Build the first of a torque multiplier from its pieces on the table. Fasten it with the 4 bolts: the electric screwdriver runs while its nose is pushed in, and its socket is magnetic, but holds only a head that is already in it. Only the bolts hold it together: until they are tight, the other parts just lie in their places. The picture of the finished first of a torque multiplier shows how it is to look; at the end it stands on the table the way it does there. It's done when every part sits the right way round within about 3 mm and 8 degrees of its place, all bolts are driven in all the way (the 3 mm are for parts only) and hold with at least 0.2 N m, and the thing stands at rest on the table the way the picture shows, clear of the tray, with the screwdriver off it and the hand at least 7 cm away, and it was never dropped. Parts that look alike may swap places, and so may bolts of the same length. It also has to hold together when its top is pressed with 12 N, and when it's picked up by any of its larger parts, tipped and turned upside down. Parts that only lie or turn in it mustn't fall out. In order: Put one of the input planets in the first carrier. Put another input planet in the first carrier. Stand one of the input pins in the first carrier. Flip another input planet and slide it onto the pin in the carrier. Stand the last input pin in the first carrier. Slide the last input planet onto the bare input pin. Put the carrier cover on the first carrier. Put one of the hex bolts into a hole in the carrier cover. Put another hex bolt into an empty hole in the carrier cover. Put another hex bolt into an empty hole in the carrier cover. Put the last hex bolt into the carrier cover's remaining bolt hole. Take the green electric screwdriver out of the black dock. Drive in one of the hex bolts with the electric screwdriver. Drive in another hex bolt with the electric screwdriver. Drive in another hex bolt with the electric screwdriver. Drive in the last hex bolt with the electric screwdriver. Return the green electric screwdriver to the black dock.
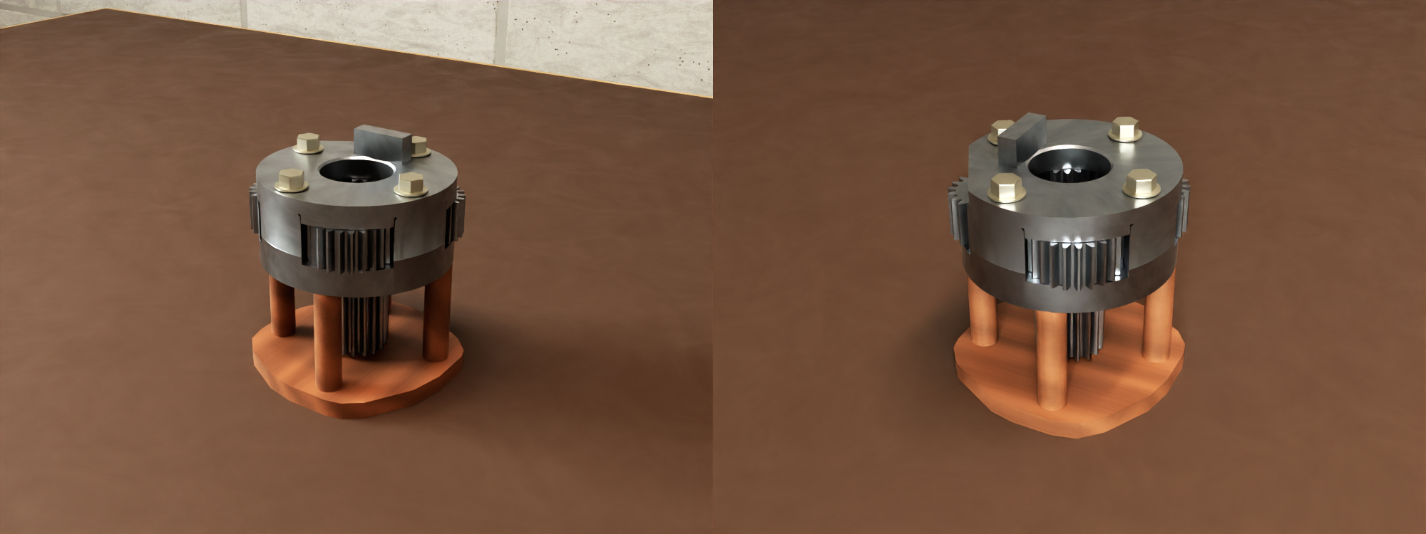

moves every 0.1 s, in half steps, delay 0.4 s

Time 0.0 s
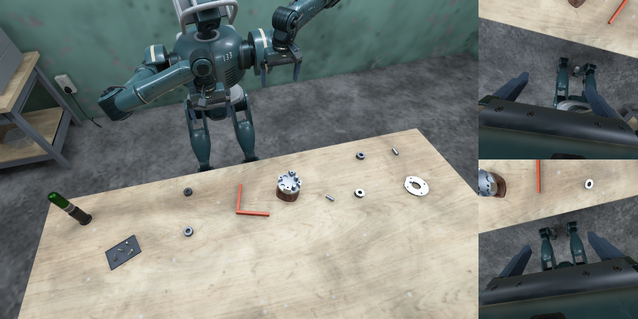C553 R471652410500600499402500479110e401622398 L532641444499600499402499480110e580590502

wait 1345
R501502503503500499500
R505502508506502496500
R508504514509502493500e491498501
R510504519514504490500
R513504524519506490500e486500503
R515504529522506487500e483498505
R520498533525508484500e480500503
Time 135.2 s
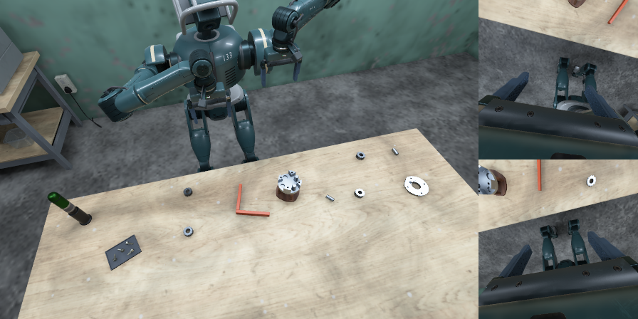C553 R472653411503600503402504480110e400622398 L532641444499600499402499480110e580590502

R522494538530512481500e478502503
R524490539535516479500e475504504
R528482540540518478500e473504505
R532474540542522477500e472504507
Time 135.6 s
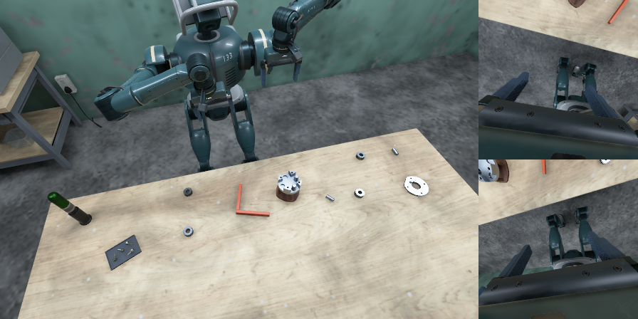C553 R475653418514597519402517487110e397622399 L532641444499600499402499480110e580590502

R537464533545528476500e468506507
R538454525550532474500e466506507
R539444514555536473500e462506510
R539436499556540474500e462508512
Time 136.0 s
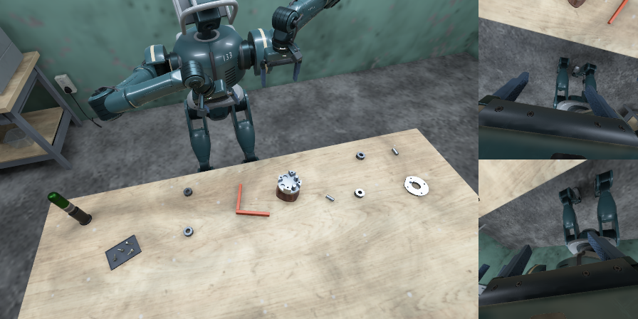C553 R482650427533584543406533508110e391623400 L532641444499600499402499480110e580590502

R539430480560546475500e461510513
R536428460564550477500e461508513
R528430436566554477500e460510515
R520436411567558480500e459510519
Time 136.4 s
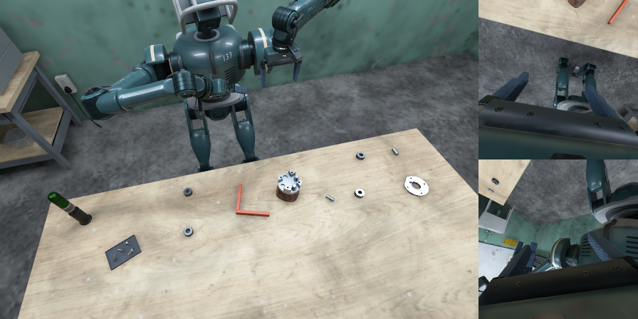C553 R490637430562553558421539548110e383624402 L532642444499600500402499480110e580590502

R509446388568564482500e459510519
R495462368570568483500e458510521
R476484355571568486500
R456510346574570491500
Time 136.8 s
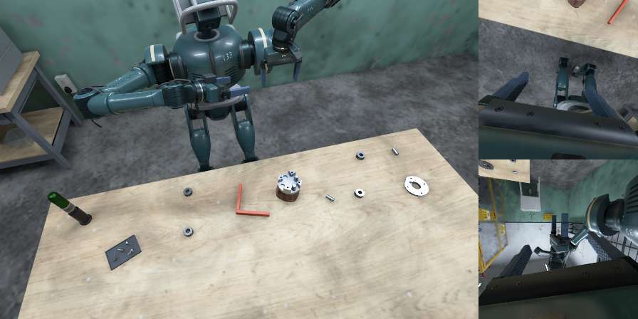C553 R497622417589514542456513589110e375626405 L532642444499600499402499480110e580590502

R436534344573572493500
R416560352574574495500e463510527
R398582365575574498500
R383582383582572492500
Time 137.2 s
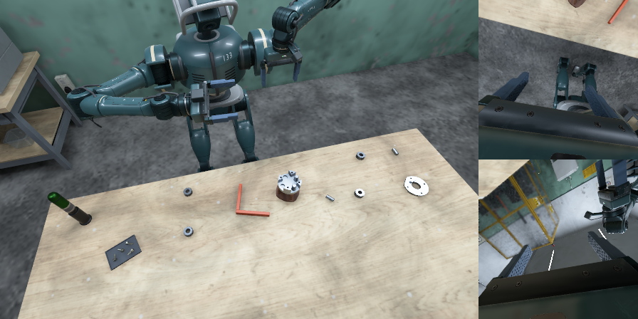C553 R493618385600495492505462592110e366628410 L532641444499600499402499480110e580590502

R377542406589572473500
R386502435589568456500e477480528
R398478458581562447500
R406474476574560444500e483478524
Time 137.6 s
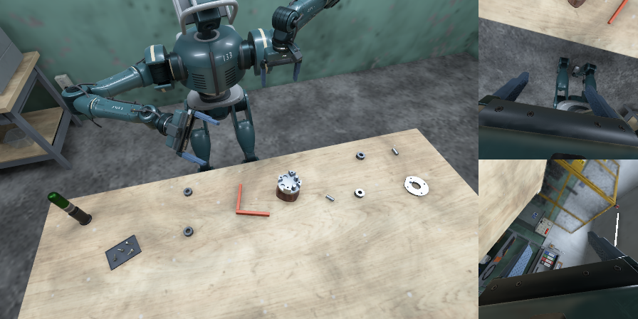C553 R471633355580511441542419540110e358630417 L532641444499600499402499480110e580590502

R415482492569556444500
R419490506569556446500e485482524
R420512515568554455500
R423538525567550469500
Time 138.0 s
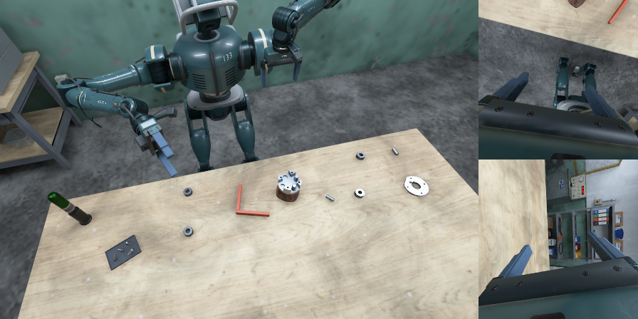C553 R447631344553532422507406467110e353626423 L532641444499600499402499480110e580590502

R429558531563540485500
R437564539558532493500
R446562544554526498500
R454552549551520501500
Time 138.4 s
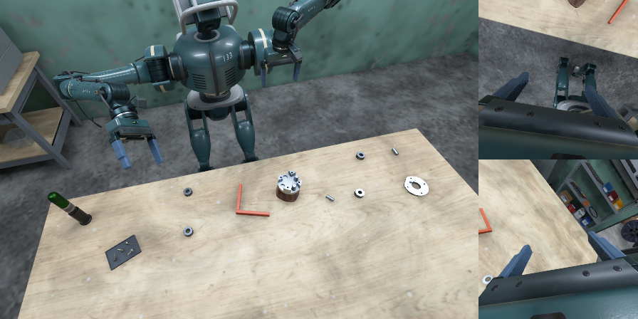C553 R429634347536558427457440432110e349624427 L532641445499600499402499480110e580590502

R461542549546516502500
R468532548540514502500
R473524544533512502500
R477518539530508500500
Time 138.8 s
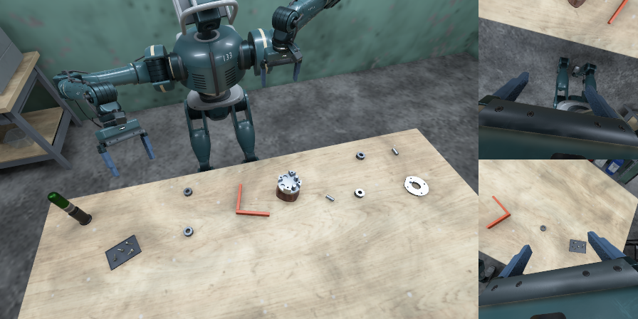C553 R416648357525583450440473425110e348625429 L532641444499600499402499480110e580590502

R482512532523506500500
R487508523519504501500
R492504516513502500500
R497502509506502502500
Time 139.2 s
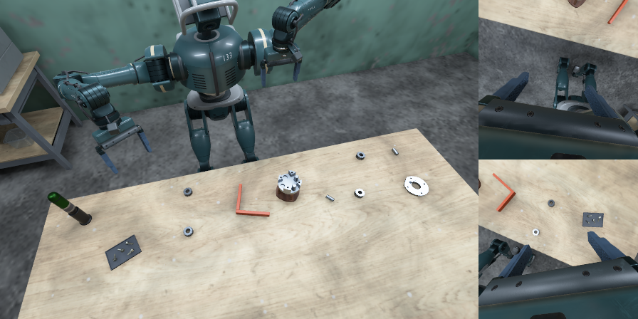C553 R410653367521594472434493425110e347626430 L532641444499600499402499480110e580590502

hold
hold
R500500500
hold
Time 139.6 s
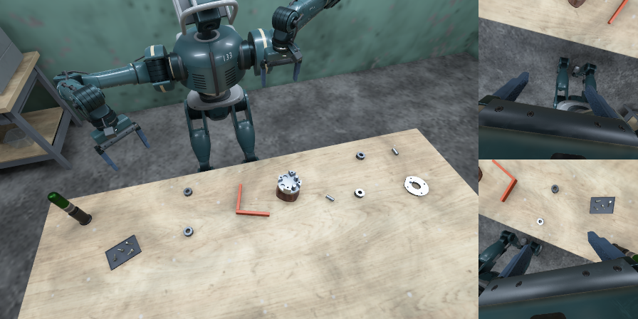C553 R407655371520596481432500427110e347627430 L532641444499600499402499480110e580590502

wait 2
L504498499
L510494495497498501500
L518492492495496502500e503504514
L524488492493494502500
L529484489490492503500e506510525
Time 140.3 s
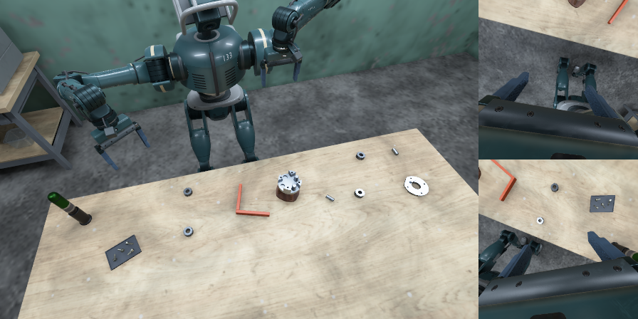C553 R407655371519596481432500427110e347627430 L532641444499600499402499480110e580590502

L538484488490492503500e504512529
L547482487489490502500e507516532
R500500500 L554480488486490503500e510522536
L561478490485488505500e512526536
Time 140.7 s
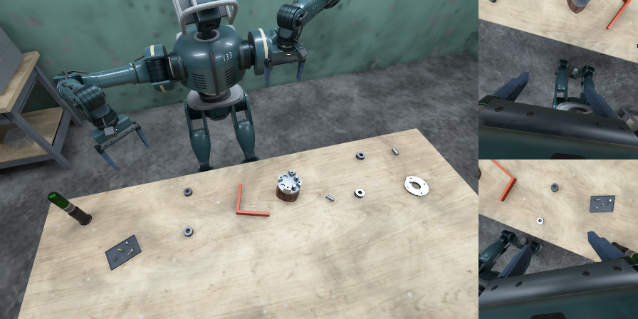C553 R407655371520596481432500427110e347626430 L536639443498600495403496476110e581592506

L569480493487488506500e512532536
L574482495485488505500e512536536
L578486497485488507500e512540536
L581492500485488507500e514544533
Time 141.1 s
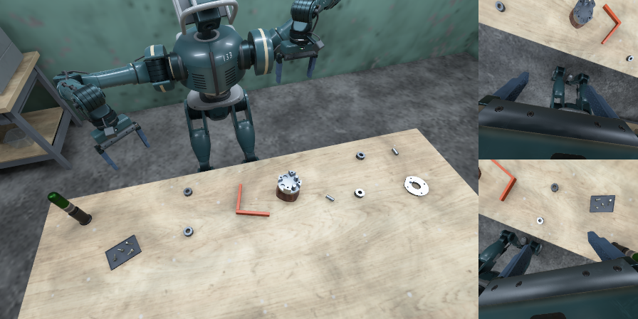C553 R407655371520596481432500427110e347626430 L547635440495599485405491470110e584597514

L584500503486490508500e516548527
L584506503486490508500e517552523
L584514503489492507500
L580522502491494507500
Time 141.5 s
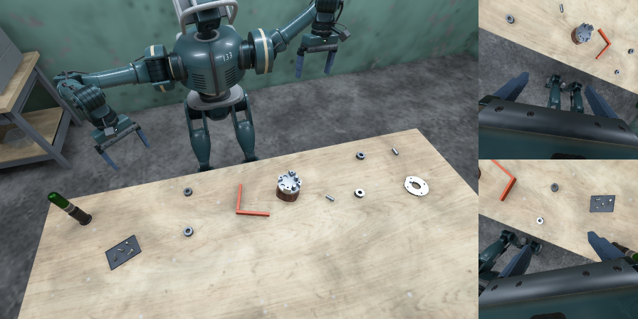C553 R407655371520596481432500427110e347627430 L564631439491596473409481463110e587606522

L577530498491496507500
L572536496493498506500e514552497
L565540492496500505500e519554483
L559544485499502504500e517550476
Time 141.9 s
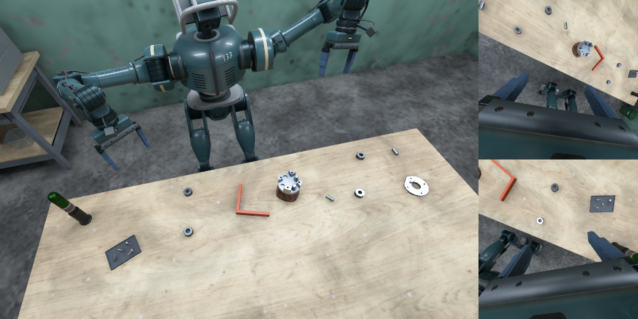C553 R407655371520596481432500427110e347626430 L583633439486592463413471459110e591619525

L552548481499504502500e515542471
Re499496502 L544548478502506501500e514542467
L538544471503508497500
L533540469504510495500
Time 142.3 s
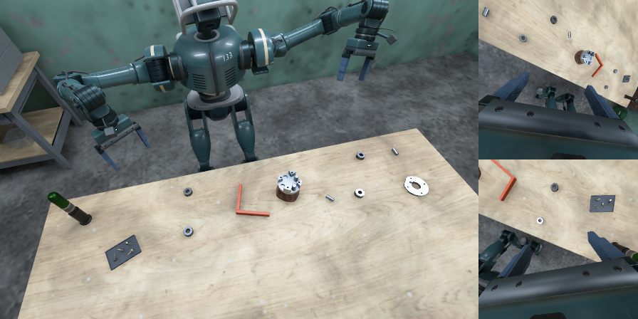C553 R407655371520596481432500427110e347627430 L598641438481589459416464460110e594630523

L528538470505510493500
L524532468505510491500
L524524468508510490500e508508454
Re500500500 L522518470509510488500e505496457
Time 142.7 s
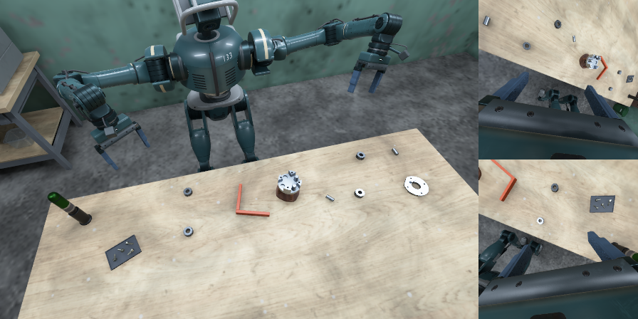C553 R408655371520596481432500427110e347626431 L608651432479590461413465465110e597637514

L520512473509510488500e502488465
Re503504499 L522506476507510486500e502488465
L522502480507510486500
L524492486508508484500e498482470
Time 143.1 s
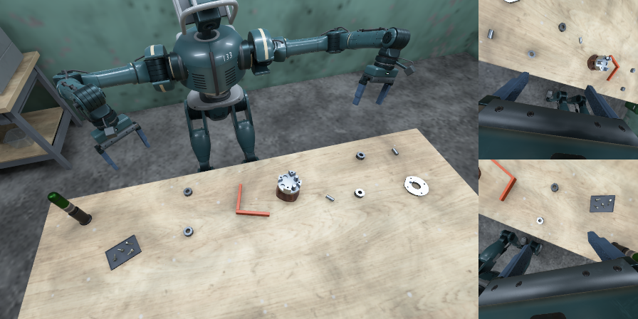C553 R407654371519596481432499427110e346625431 L613658426482593467409472470110e599639505

L519492488509506486500
L518492492507504488500e496478482
L519492494507504488500
L517488495504502489500
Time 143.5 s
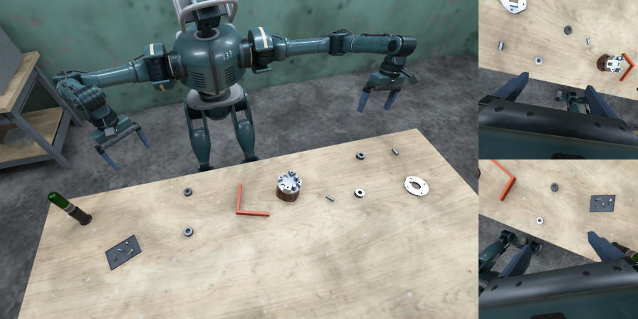C553 R407655371519596481432500427110e346626430 L618659421489596474404482476110e599636497

L514492497505502491500e497484490
L511492498505502493500
L507492498502502494500
L504496499501500496500
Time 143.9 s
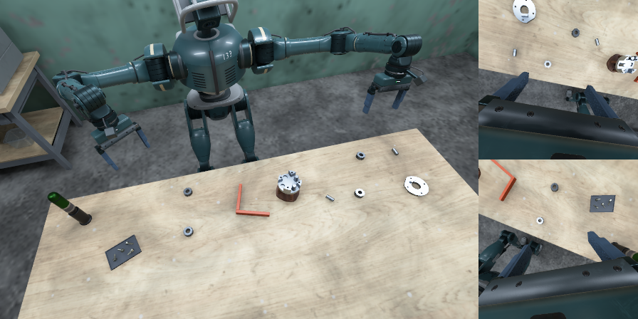C553 R407655371520596481432500427110e346626430 L622657419497598480403493479110e599632493

hold
hold
hold
hold
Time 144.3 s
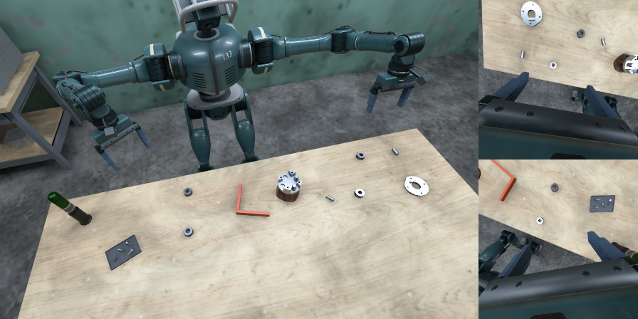C553 R407655371520596481432500427110e346626430 L624656419502598482402498480110e599630492

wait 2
L502502501500500500460
L501514503502500501460
L499530502502500501460
L500554500504500501460
L499578502508500501460
L499592502508500501500
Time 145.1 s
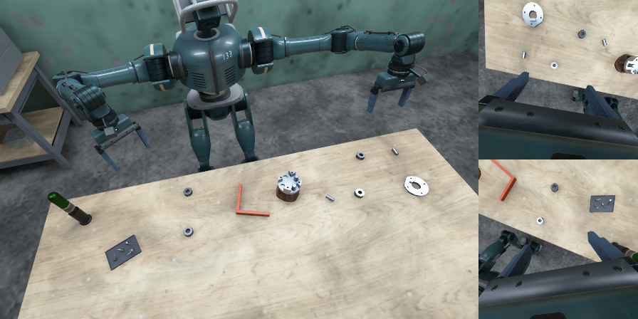C553 R407655371520596481432500427110e346626430 L625656419502598483402499480106e599630492

L500600500508500503500
L499602502509500503500
L499602502510500502500
L497602501508500501500
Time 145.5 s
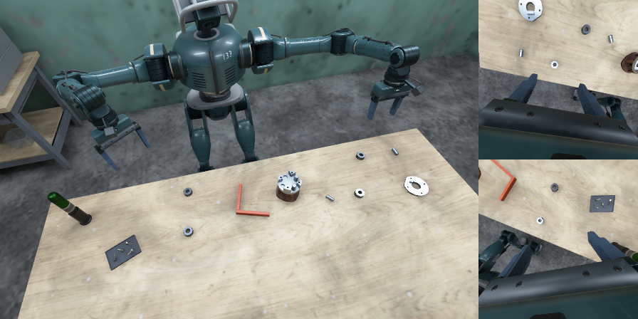C553 R407655371520596481432500427110e346626430 L625670419502599487402499480070e599634494

L497600501508500503500e500512483
L499594502508500503500
L499584502
L499562502503500499500
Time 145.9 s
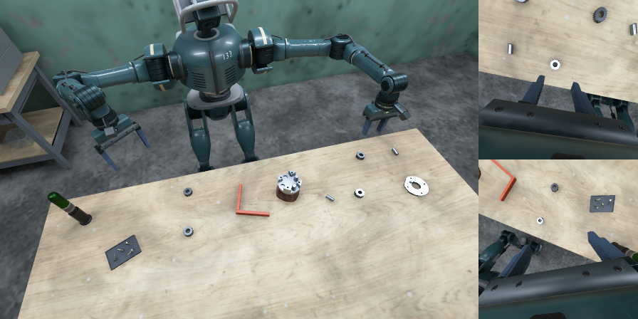C553 R407655371520596481432500427110e346626430 L624693420500600495402499479053e599639492

L501538503
L500516500
L500504500
hold
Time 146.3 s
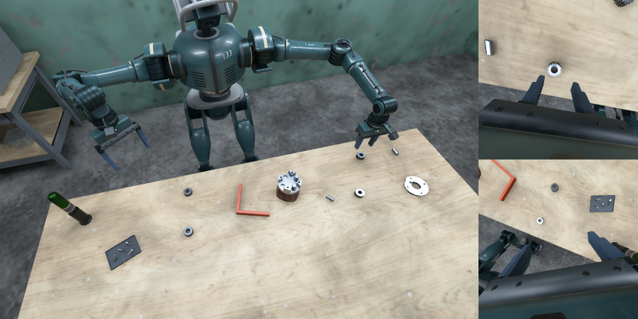C553 R407655371519596481432500427110e346625431 L624713420499600499402498479053e599642488

hold
hold
hold
hold
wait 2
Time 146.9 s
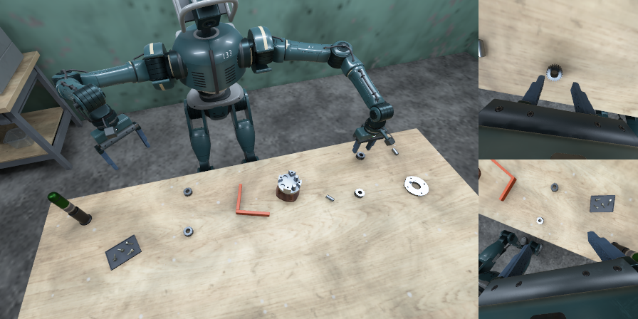C553 R407655371520596481432500427110e346625431 L624716420499600500402499479053e599642487

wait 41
L504508499
L510520497
L511532498
L511538500
L507536498
L503530499
L500518500
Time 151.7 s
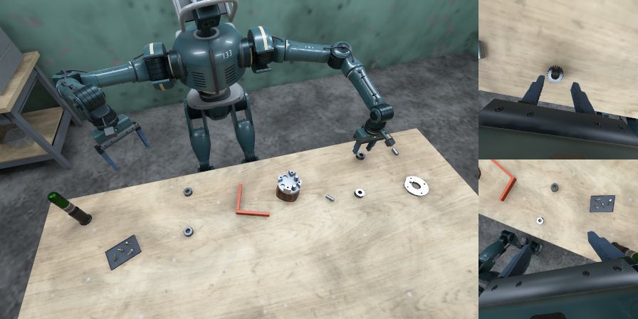C553 R407655371520596481432500427110e346625431 L626719420499600500402499479053e598644485

hold
hold
L500500500500500500460
L500500500502500501460
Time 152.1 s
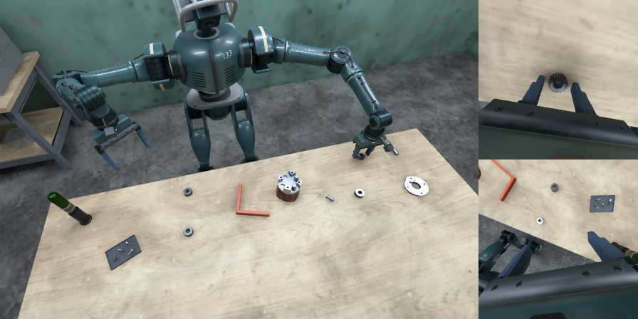C553 R407655371520596481432500427110e346625431 L627726420499600500402499479053e598646483

L500500500502500501460
L500500500500500500460
hold
hold
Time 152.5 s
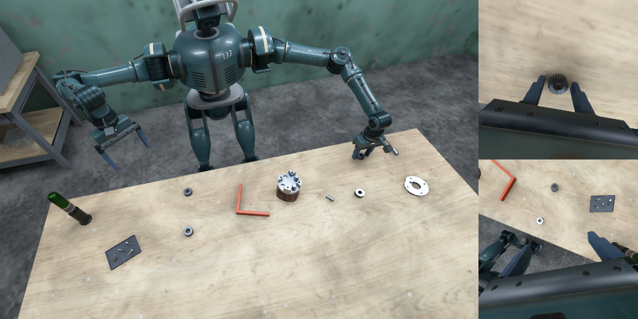C553 R407655371520596481432500427110e346625431 L627727420499600500402499479042e598646482

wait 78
R502504501502500501460 L500494500
R508514501502502501460 L500482500
R518532502504504501460 L496462499e503480510
R528554506508508503460 L488438493
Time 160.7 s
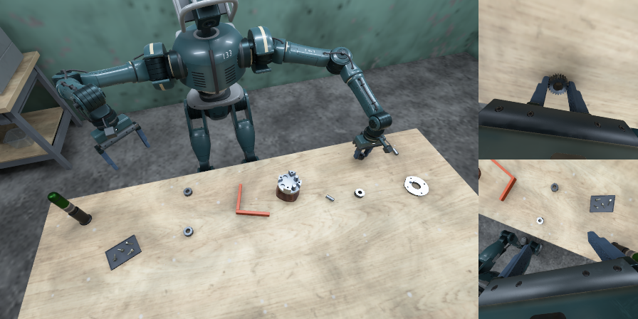C553 R407655371520596481432500427110e346625431 L627727420499600500402499479036e598646482

R536572507509512505463 L469430485500498500500
R543582505508514507500 L444440473500496500500
R549584507511512506500 L423456461499494502500
R549586507511512506500 L414470456500492500500
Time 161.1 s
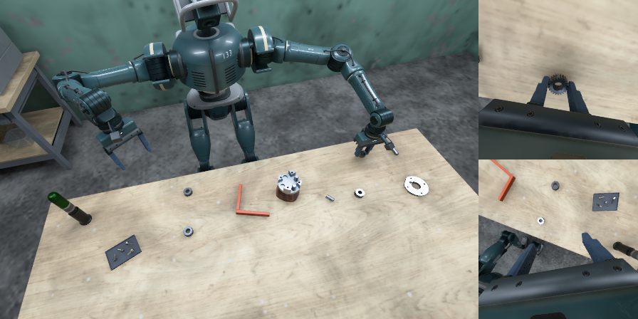C553 R411662371517597484429501429080e348626428 L626718419499600500402499479036e598643484

R546586508508514507500 L413478453500492500500e495490468
R546584508508514507500 L413478453499492502500
R546584508508514507500 L412478455499492502500
R546586508508514507500 L412478455500492500500
